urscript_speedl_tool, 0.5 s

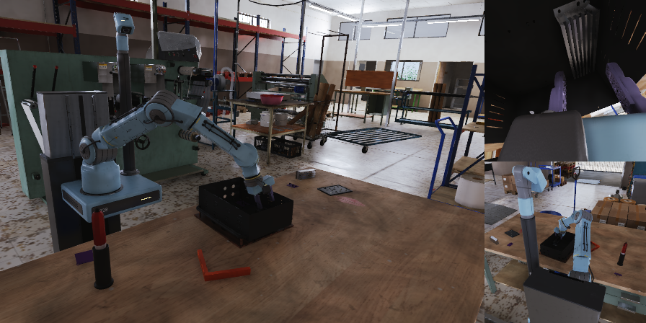R 90 471 1062, 32 95 0, 75 -25 61, 52. Base. Camera 559, 1 28 96, 100 -4 0

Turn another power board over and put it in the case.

speedl(in_tool([-0.022, 0.029, -0.117, 0.00, 0.00, 0.00]), a=5)
rq_move(72)
set_base([0.000, 0.000, 0.000])
